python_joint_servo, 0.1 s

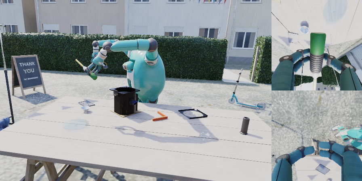R joints 99 95 -87 107 107 -87 -121, 396 -392 294, -1 0 -100, -89 45 1, 10, tips 0 -14 129, 12 13 131, -12 13 130. L joints 109 89 -103 88 -54 52 49, 559 370 346, 47 -36 -81, 74 66 14, 29, tips 0 24 144, 12 -23 146, -12 -23 146. Torso joints 489. Base. Camera 733 1742 587, -35 -90 -26, -94 35 3
right.servo_j([1.722, 1.655, -1.511, 1.872, 1.870, -1.514, -2.114])
right.gripper.move(0.010)
right.move_thumb(0.000, -0.014, 0.129)
right.move_index(0.012, 0.013, 0.131)
right.move_middle(-0.012, 0.013, 0.130)
left.servo_j([1.896, 1.560, -1.791, 1.533, -0.942, 0.901, 0.860])
left.gripper.move(0.029)
left.move_thumb(0.000, 0.024, 0.144)
left.move_index(0.012, -0.023, 0.146)
left.move_middle(-0.012, -0.023, 0.146)
torso.move(0.489)
base.move(0.000, 0.000, 0.000)

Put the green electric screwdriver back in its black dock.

right.servo_j([1.721, 1.653, -1.512, 1.871, 1.869, -1.514, -2.114])
right.move_middle(-0.012, 0.013, 0.131)
left.servo_j([1.830, 1.653, -1.675, 1.577, -0.860, 0.803, 0.438])
left.gripper.move(0.015)
left.move_thumb(0.000, 0.003, 0.137)
left.move_index(0.012, -0.004, 0.140)
left.move_middle(-0.012, -0.008, 0.141)
